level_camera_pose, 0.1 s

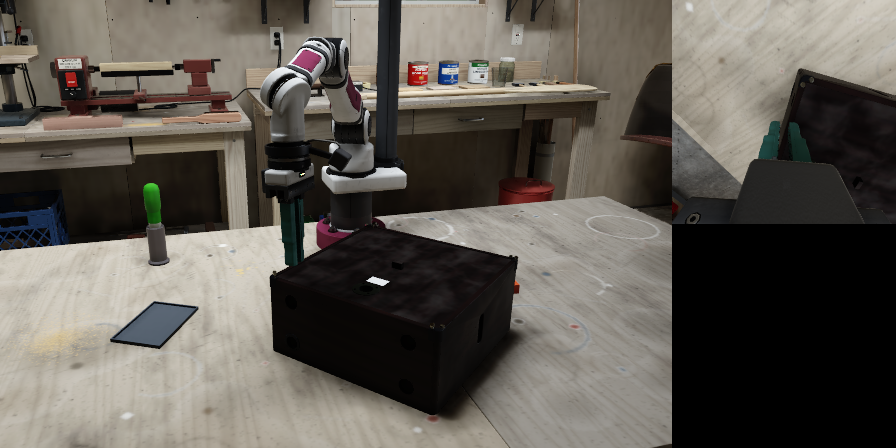R -64 361 851, 3 100 -7, 43 5 90, 10. Camera 553, 0 34 94, 100 0 0
R484590463503600493543505590010

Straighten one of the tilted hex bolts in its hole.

R489590458510598485514514598010
